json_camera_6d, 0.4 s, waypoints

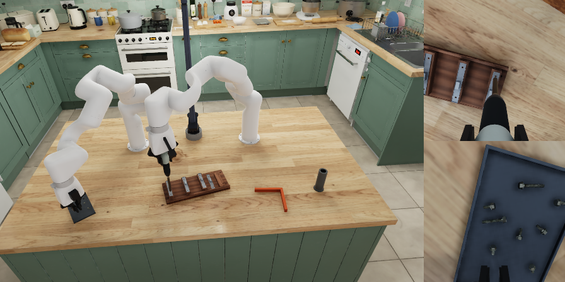R -598 289 1276, 5 81 59, 63 -48 61, 8. L -197 70 1209, 4 80 60, -84 35 -41, 34. Camera 1028, -3 -80 -60
{"right": {"position": [-0.598, 0.289, 1.276], "rotation": [-0.777, -0.343, 0.528, 0.628, -0.483, 0.611], "gripper": 0.008}, "left": {"position": [-0.197, 0.070, 1.209], "rotation": [0.541, 0.483, -0.688, -0.840, 0.352, -0.413], "gripper": 0.034}}

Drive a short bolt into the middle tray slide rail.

{"right": {"position": [-0.598, 0.300, 1.284], "rotation": [-0.776, -0.341, 0.530, 0.629, -0.479, 0.612], "gripper": 0.009}, "left": {"position": [-0.197, 0.069, 1.208], "rotation": [0.542, 0.483, -0.688, -0.840, 0.352, -0.414], "gripper": 0.000}}
